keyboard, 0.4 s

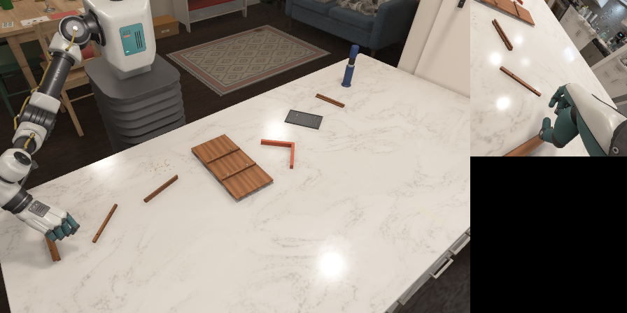R -493 774 540, 0 100 0, 98 0 -20, 12, tips 17 27 106, 18 66 108, 7 43 74, -10 40 66, -22 39 60. Base. Camera 832, -1 67 74, 100 1 0

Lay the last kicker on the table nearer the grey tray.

> a1 f18 s2 x1
